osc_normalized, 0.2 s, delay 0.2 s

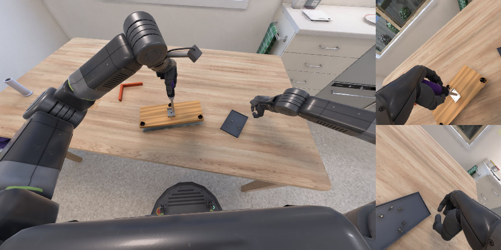R 471 -353 57, 0 1 -100, 99 -12 0, 1, tips 17 36 106, 18 59 108, 7 44 74, -10 40 66, -21 39 60. L 487 34 226, -6 3 -100, -98 18 6, 23, tips 15 -27 124, 23 -63 125, 6 -67 124, -10 -43 57, -22 -42 51. Base. Head -3 53. Camera 108 -6 556, 53 -3 -85, -6 -100 0

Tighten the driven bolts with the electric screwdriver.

[0.000, 0.000, 0.000, 0.000, 0.000, 0.000, 0.98, 0.000, 0.000, 0.000, 0.000, 0.000, 0.000, 0.000, 0.000, 0.000, 0.000, 0.000, 0.000, 0.000, 0.000, 0.000, 0.000, 0.000, 0.000, 0.000, 0.000, 0.000, 0.84, 0.000, 0.000, 0.000, 0.000, 0.000, 0.000, 0.000, 0.000, 0.000, 0.000, 0.000, 0.000, 0.000, 0.000, 0.000, 0.000, 0.000, 0.000, 0.000, 0.000]
